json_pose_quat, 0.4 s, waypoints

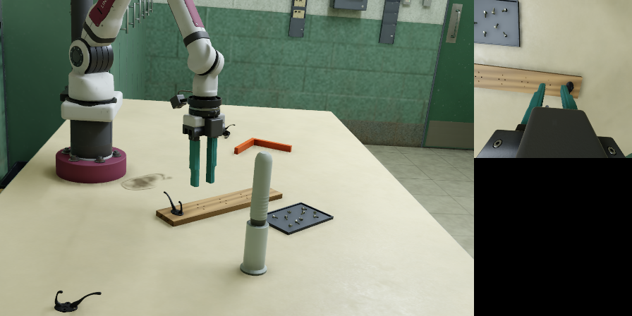R 271 -243 845, 3 -4 -100, -79 -62 0, 30. Camera 238 -1351 1252, 9 95 -31, 99 -7 8
{"arm": {"position": [0.271, -0.243, 0.845], "rotation": [0.011, 0.899, -0.436, 0.023], "gripper": 0.030}}

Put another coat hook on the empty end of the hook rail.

{"arm": {"position": [0.383, -0.120, 0.859], "rotation": [0.000, 0.934, -0.355, 0.035]}}
